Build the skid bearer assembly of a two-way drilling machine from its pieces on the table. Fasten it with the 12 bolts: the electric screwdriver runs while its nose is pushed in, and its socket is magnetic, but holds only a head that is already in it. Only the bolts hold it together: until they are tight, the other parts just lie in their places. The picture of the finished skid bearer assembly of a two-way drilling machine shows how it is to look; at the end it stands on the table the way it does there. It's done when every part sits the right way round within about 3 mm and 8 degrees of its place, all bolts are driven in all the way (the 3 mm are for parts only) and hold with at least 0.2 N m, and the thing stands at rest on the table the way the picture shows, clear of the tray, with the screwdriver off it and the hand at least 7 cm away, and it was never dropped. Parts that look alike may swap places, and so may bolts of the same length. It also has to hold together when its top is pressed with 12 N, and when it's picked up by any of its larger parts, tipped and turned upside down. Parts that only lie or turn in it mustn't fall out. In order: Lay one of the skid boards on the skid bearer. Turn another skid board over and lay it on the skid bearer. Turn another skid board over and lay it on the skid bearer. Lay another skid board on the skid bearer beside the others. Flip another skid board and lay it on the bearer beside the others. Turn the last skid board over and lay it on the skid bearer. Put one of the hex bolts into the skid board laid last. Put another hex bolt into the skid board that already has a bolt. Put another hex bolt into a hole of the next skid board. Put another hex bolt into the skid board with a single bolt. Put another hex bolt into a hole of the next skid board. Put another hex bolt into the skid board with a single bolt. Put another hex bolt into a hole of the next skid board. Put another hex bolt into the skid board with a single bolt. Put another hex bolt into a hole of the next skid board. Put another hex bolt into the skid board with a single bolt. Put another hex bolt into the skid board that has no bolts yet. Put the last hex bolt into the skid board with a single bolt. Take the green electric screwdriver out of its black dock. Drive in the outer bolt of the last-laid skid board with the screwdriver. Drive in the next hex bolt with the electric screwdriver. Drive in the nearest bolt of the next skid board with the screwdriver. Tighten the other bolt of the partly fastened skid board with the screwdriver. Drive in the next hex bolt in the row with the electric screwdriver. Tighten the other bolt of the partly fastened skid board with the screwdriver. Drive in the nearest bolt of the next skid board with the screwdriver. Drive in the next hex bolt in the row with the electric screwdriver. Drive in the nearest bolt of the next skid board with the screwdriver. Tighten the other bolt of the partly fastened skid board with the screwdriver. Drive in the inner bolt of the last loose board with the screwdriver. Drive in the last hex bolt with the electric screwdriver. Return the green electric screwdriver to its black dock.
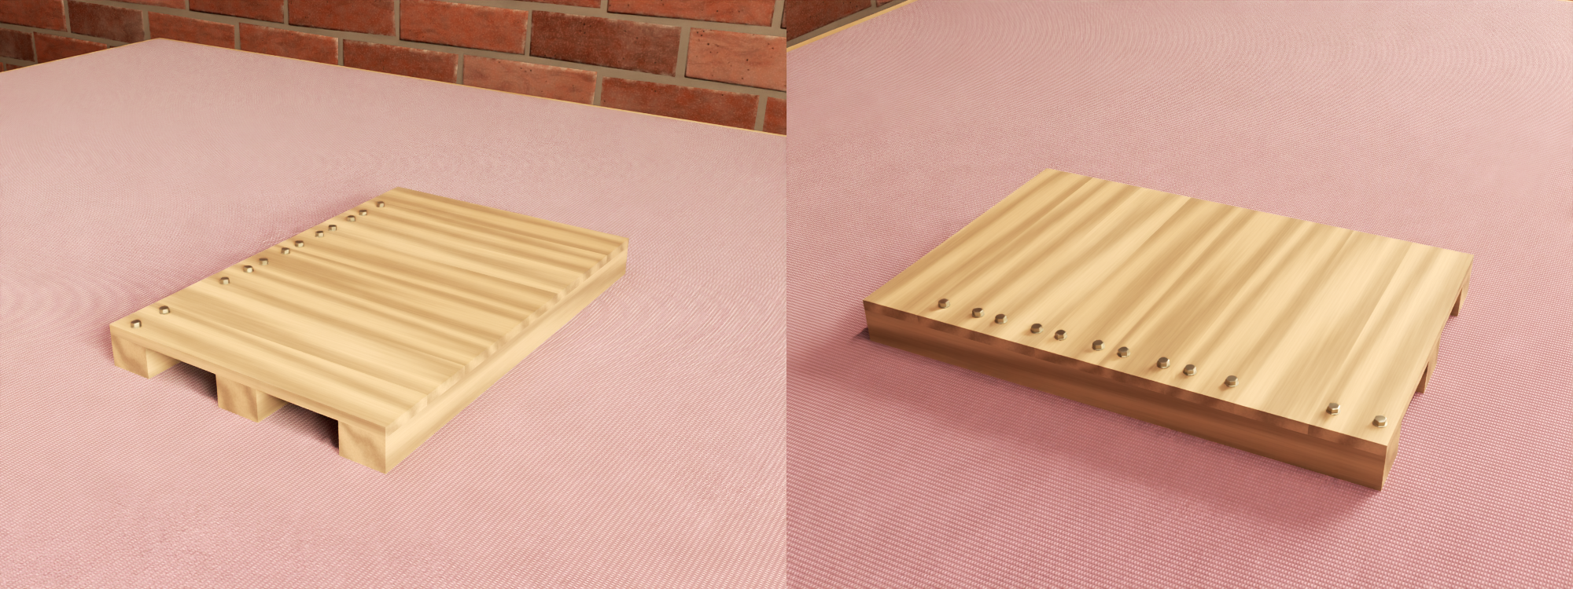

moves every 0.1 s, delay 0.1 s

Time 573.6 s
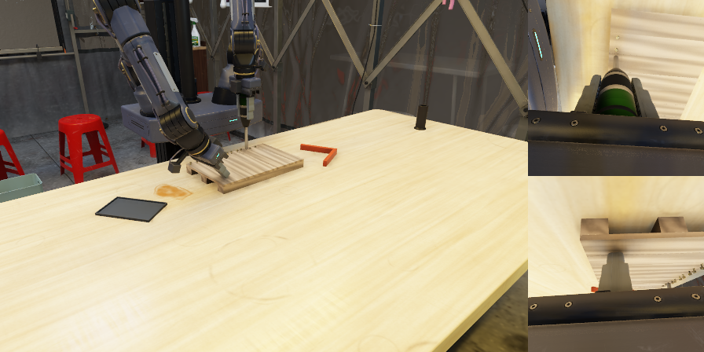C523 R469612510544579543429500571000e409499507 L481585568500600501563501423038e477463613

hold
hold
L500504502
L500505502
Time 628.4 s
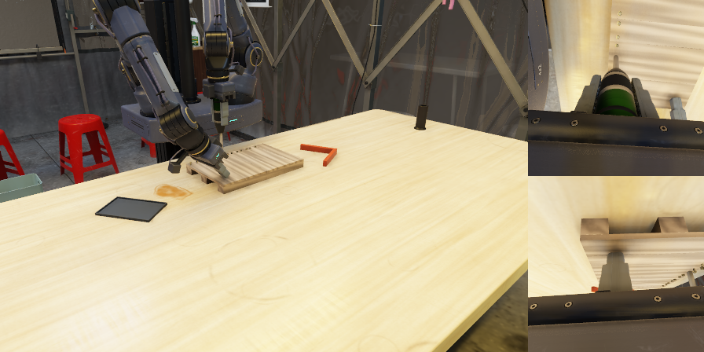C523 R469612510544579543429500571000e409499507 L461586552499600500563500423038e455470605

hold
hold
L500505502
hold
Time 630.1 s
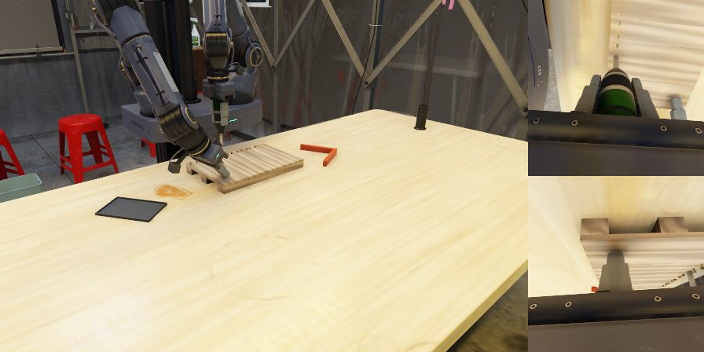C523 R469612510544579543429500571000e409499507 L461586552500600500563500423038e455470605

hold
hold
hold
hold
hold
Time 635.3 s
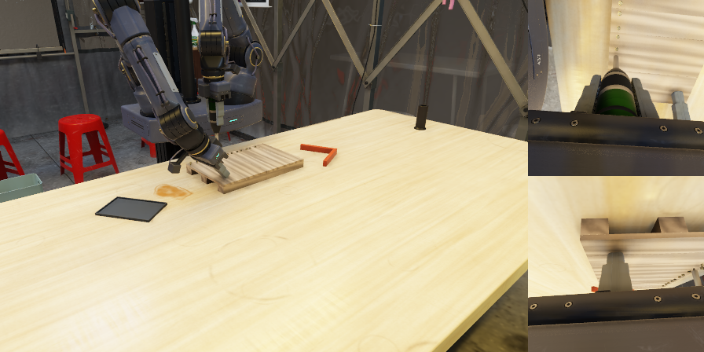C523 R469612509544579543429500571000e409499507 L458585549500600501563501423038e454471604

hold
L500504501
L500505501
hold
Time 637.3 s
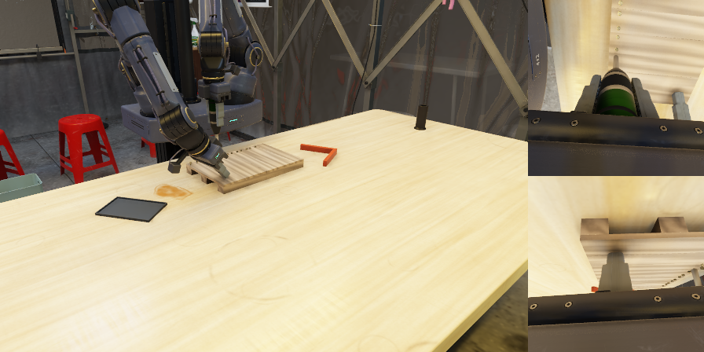C523 R469612509544579543429500571000e409499507 L458586549500600501563501423038e454471604

hold
L500505502
hold
hold
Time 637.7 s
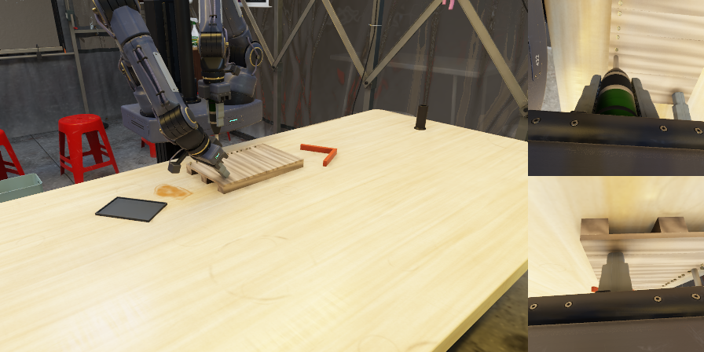C523 R469612509544579543429500571000e409499507 L458586550500600500563501423038e453471604

hold
L500505501
hold
hold
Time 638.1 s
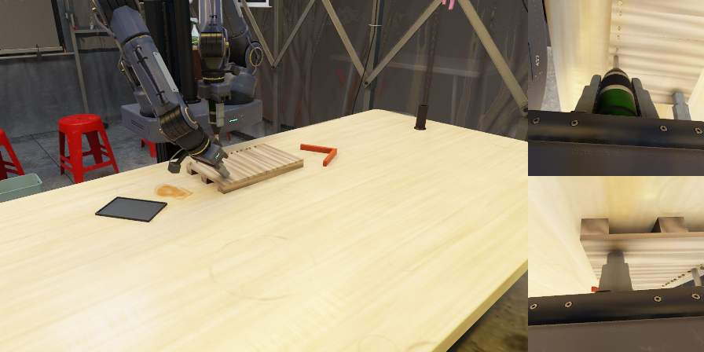C523 R469612509544579543429500571000e409499507 L458586549500600501564501423038e454471604

hold
hold
hold
hold
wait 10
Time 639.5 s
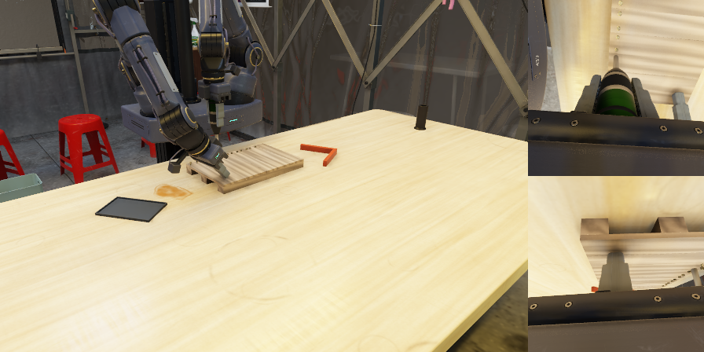C523 R469612509544579543429500571000e409499507 L458586549500600501563501423038e453471604

hold
hold
hold
hold
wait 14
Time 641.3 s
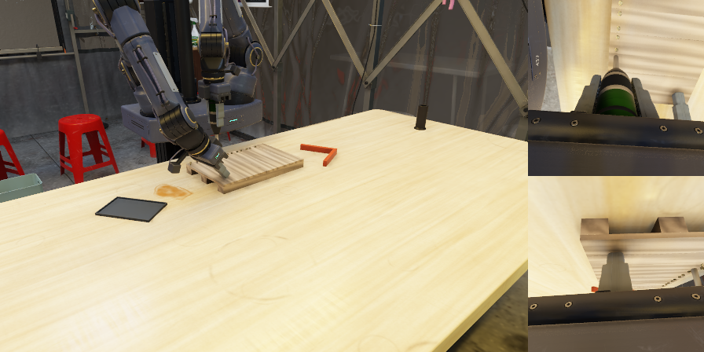C523 R469612509544579543429500571000e409499507 L458586549500600501563501423038e454471604

hold
hold
hold
hold
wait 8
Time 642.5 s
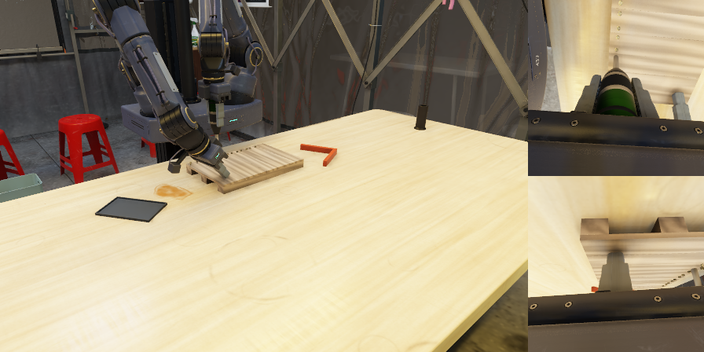C523 R469612509544579543429500571000e409499507 L458586549500600501563501423038e454471604

hold
hold
hold
hold
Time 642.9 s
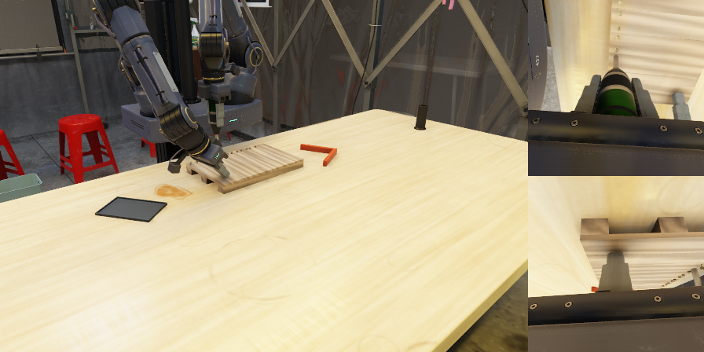C523 R469612509544579543429500571000e409499507 L458586549500600501563501423038e453471604

hold
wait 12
L500503502
L500501502
L500498502
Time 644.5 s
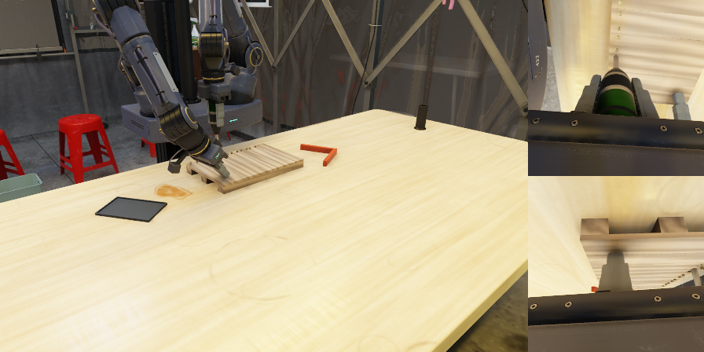C523 R469612509544579543429500571000e409499507 L458586550500600500563500423038e454471604

L500494501
L499492501
L498490500
L495491497
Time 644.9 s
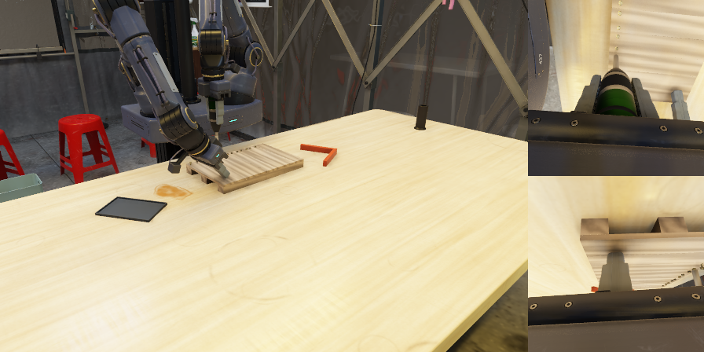C523 R469612509544579544429500571000e409499507 L458584550500600500563500423038e454470605

L493493495
L491497494
L491500494
L494501496
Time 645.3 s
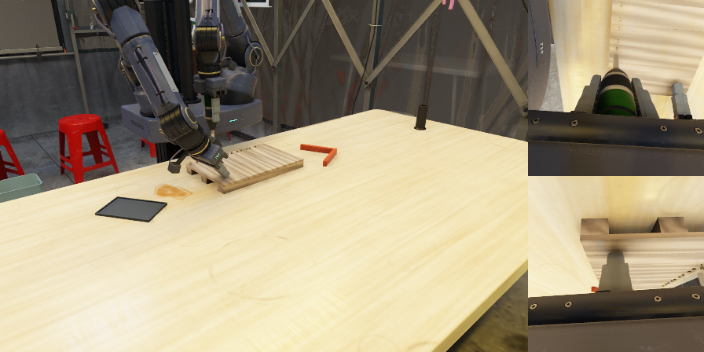C523 R469612509544579543429500571000e409498507 L455582547500600500563500423038e453470606

L498500499
hold
L500499501
hold
L500499501
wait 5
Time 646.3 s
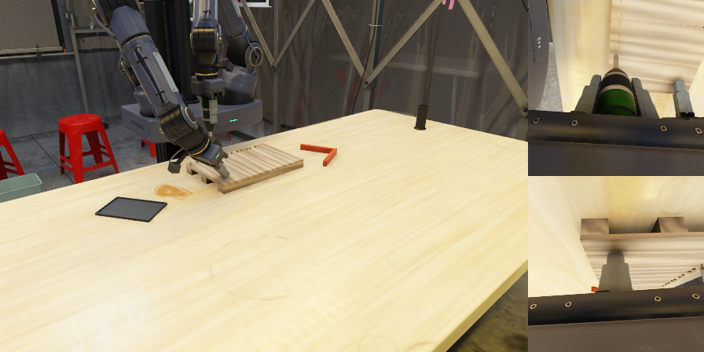C523 R469612509544579543429500571000e409498507 L454582546500600500563500423038e452471604

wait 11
L500500501
L501503501
L501505501
L500506501
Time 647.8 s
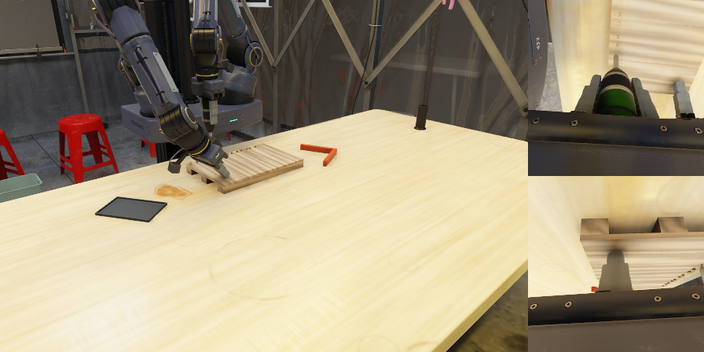C523 R469612509544579543429500571000e409498507 L454583546500600500563500423038e451471604

R500503501 L500506501
hold
R500502501 L501503501
L501504502
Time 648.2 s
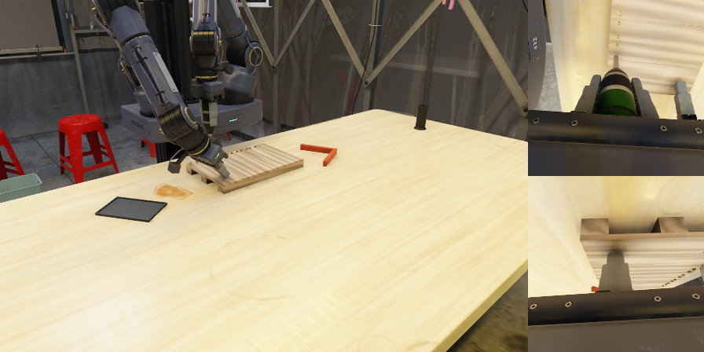C523 R469612509544579543429500571000e409499507 L454584546500600500563501423038e451472603

L500504502
L500504502
hold
L500505501
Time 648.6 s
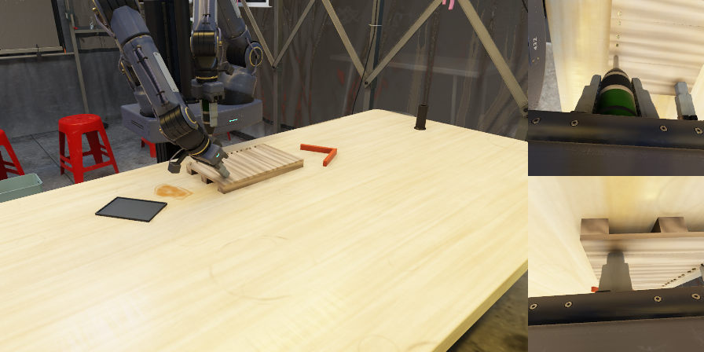C523 R469612509544579543429500571000e409499507 L454585546500600500563500423038e451472603

hold
hold
hold
L501505502
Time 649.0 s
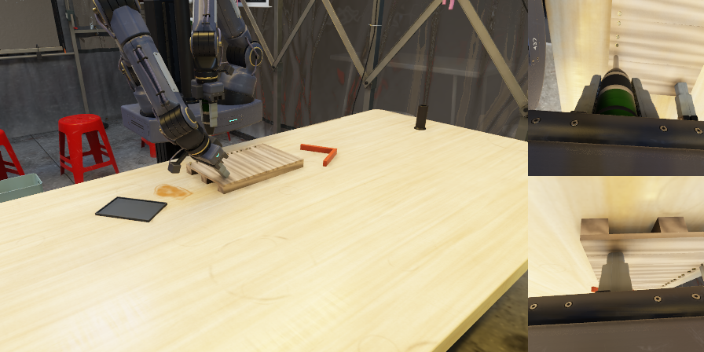C523 R469612509544579543429500571000e409499507 L454585546500600501563501423038e451472603

hold
hold
L500505501
hold
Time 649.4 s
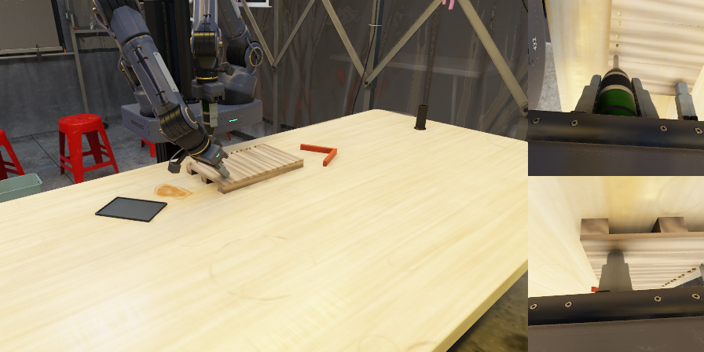C523 R469612509544579543429500571000e409499507 L454585546499600500563501423038e451472602

hold
hold
L501505502
hold
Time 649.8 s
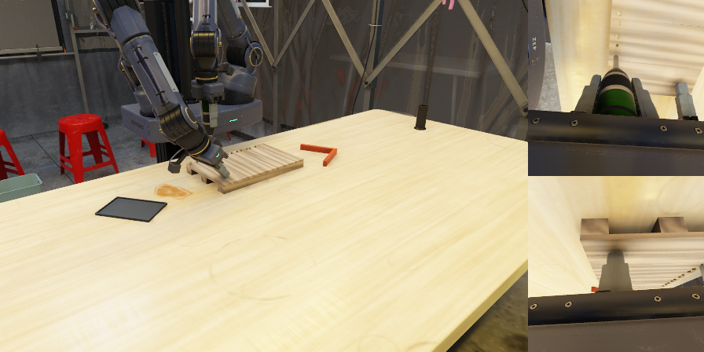C523 R469612509544579543429500571000e409499507 L454585546500600501563501423038e451473602

hold
L500505501
hold
hold
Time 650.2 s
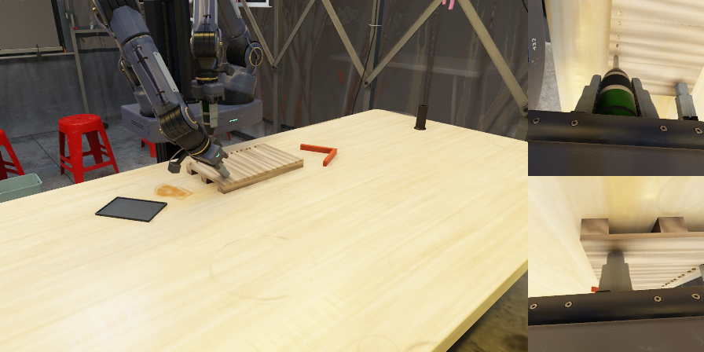C523 R469612509544579543429500571000e409499507 L454585546499600501563501423038e451472602

L500505502
hold
hold
hold
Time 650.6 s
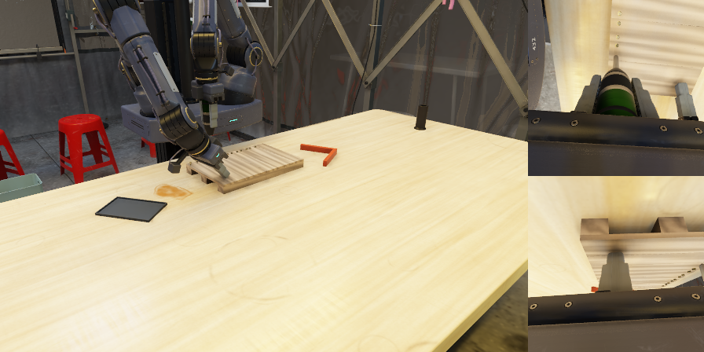C523 R469612509544579543429500571000e409499507 L454585546500600500563500423038e451473602

L501505501
hold
L500505502
L500505502
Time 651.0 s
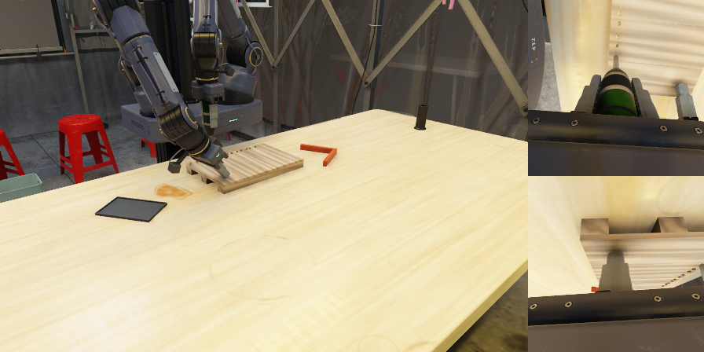C523 R469612509544579543429500571000e409499507 L454586546499600501563501423038e451473602

hold
hold
L500505501
hold
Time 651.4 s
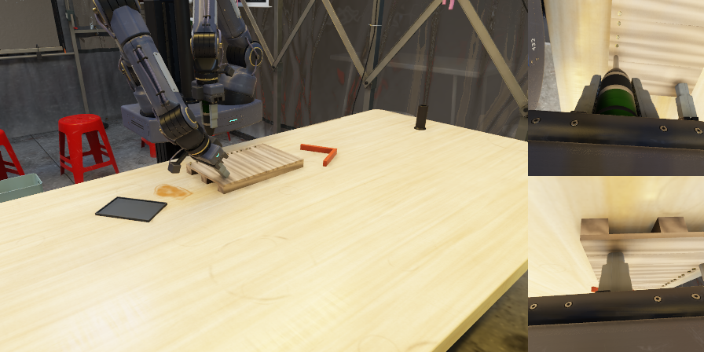C523 R469612509544579543429500571000e409499507 L454586546500600500563501423038e451473602

L500506501
hold
L500505502
hold
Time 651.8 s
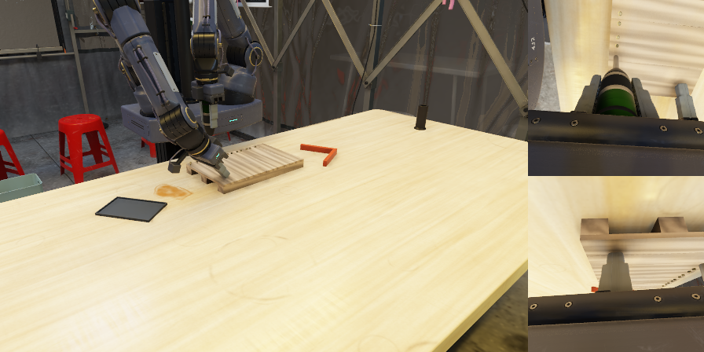C523 R469612509544579543429500571000e409499507 L454586546500600501564501423038e451473602

hold
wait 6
Le503502496
hold
hold
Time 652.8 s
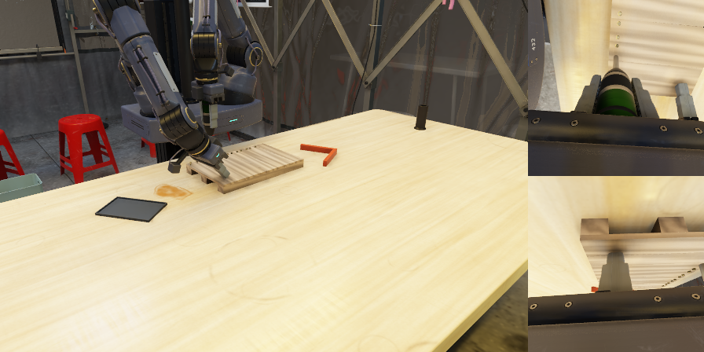C523 R469612509544579543429500571000e409499507 L454586546500600500563500423038e451473602

hold
hold
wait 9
L501503501
L501500501
